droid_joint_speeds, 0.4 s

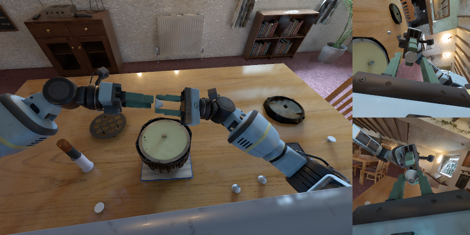R joints 53 28 -44 95 142 -47 -116, 473 0 319, 0 97 25, 87 -12 48, 31. L joints 76 43 -60 104 124 -45 5, 475 32 329, 1 -97 -25, -50 -22 84, 46. Torso joints 472. Base. Camera 146 -9 629, 65 -8 -75, -12 -99 0

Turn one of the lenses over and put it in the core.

[0.00, 0.00, 0.00, 0.00, 0.00, 0.00, 0.00, 1.00, 0.00, -0.06, -0.06, 0.02, -0.06, 0.12, 0.02, 0.58, 0.000, 0.000, 0.000, 0.000]
